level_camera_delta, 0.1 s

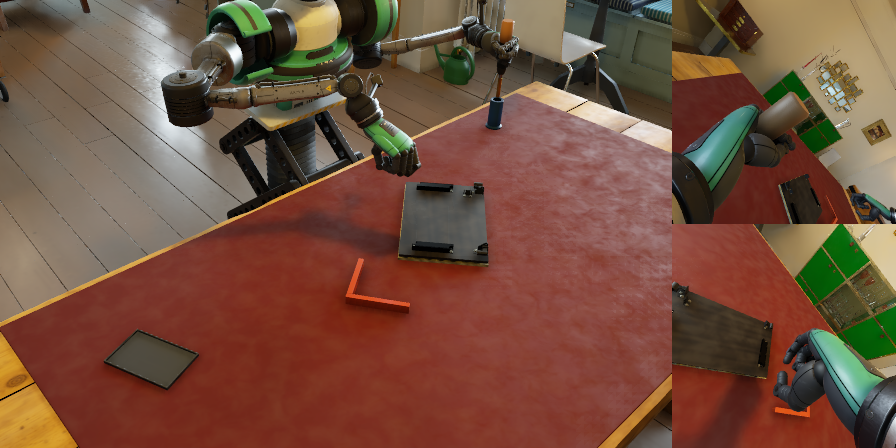R 127 776 1278, 0 100 0, 90 0 -44, 4, tips 18 33 107, 18 61 108, 7 44 74, -10 40 66, -21 39 60. L 452 705 1809, -28 0 -96, -96 0 28, 0, tips 15 -50 121, 23 -43 123, 5 -46 123, -9 -33 63, -21 -36 65. Base. Camera 1720, 0 58 82, 100 0 0

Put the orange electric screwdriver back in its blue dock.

R500500500500500500499t500500500i500499500m500500500r500500500l500500500 L500510500501500500500t494487493i495510494m500512492r500496497l500497493 B500500500
